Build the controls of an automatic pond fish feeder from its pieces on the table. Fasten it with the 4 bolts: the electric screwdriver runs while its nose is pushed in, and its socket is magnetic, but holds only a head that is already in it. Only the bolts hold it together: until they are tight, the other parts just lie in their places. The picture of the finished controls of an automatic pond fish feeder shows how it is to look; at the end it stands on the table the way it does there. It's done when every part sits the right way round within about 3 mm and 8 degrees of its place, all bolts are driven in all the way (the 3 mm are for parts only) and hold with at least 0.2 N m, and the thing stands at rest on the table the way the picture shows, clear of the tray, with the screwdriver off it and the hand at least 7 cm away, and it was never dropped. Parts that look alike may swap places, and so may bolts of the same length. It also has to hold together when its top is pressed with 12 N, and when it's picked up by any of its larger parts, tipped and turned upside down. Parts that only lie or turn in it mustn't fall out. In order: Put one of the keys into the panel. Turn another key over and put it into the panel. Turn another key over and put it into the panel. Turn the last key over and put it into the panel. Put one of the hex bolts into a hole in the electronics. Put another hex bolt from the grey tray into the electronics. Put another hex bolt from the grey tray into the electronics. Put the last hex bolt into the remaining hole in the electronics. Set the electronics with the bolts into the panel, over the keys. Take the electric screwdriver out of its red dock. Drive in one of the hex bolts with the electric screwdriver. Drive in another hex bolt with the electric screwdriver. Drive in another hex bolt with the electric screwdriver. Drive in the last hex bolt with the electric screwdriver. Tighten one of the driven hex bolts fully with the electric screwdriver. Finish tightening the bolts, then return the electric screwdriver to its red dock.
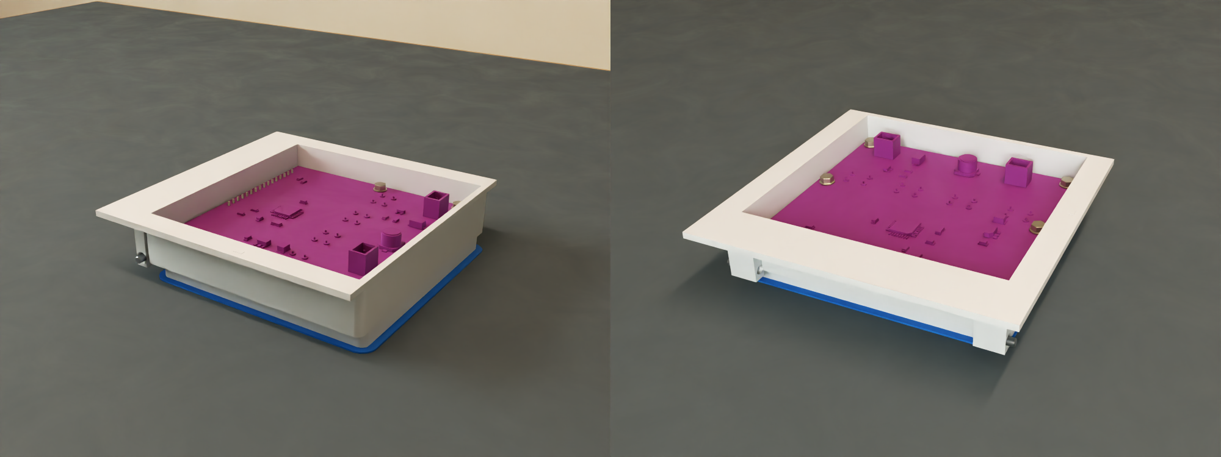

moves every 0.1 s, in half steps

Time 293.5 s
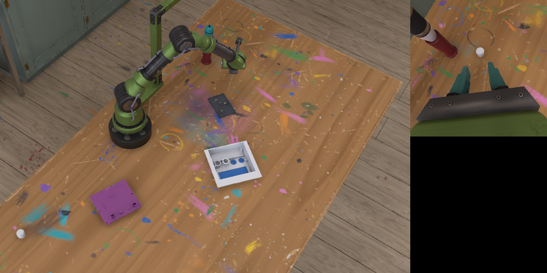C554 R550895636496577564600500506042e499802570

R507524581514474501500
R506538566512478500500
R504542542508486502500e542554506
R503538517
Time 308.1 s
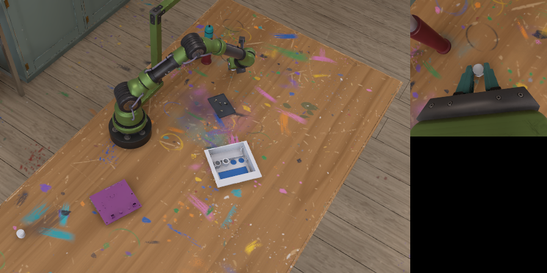C554 R555904639487585551597500526026e508813575

R527492412449500488500e479476502
R528496406448500486500e483482505
R531498404448502486500e486488508
R529502404445502487500e491496513
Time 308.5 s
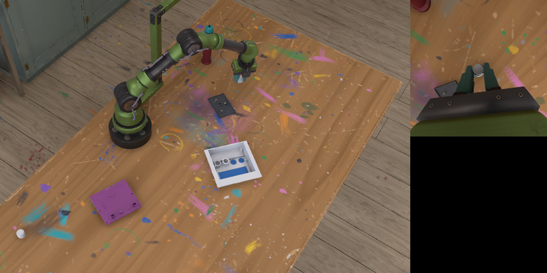C554 R562903618496599516597500524026e504809576

R531502404445502487500e497504514
R530504406445500487500e501510515
R530504406445500487500e507516516
R530504408445500487500e509520516
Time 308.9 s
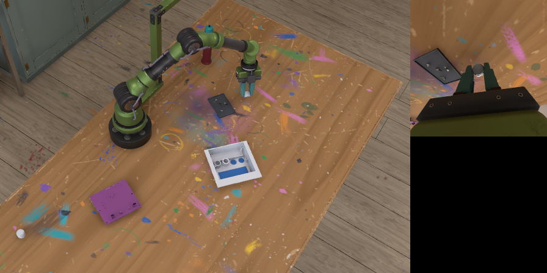C554 R568903598506597476597500524026e504811578

R529504410447502488500e513524515
R526504415449502488500e516528511
R523506421453500489500e519528508
R520510426459500490500e520530504
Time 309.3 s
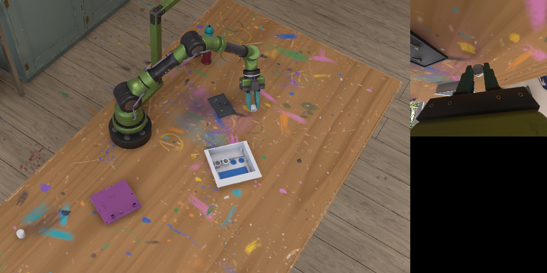C554 R574904580514581443597500523026e507816581

R518520440467500494500e522534502
R513528456474500495500e522536502
R507528475484500497500
R502524490494500499514e513518496
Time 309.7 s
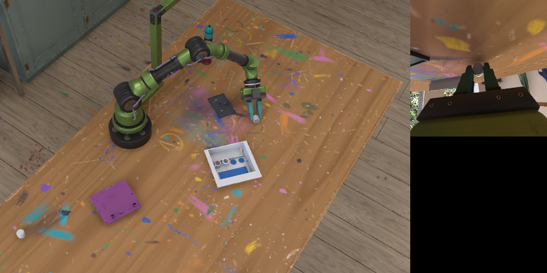C554 R577910572516570431597500523026e512823581

R500514498500500500512
hold
hold
hold
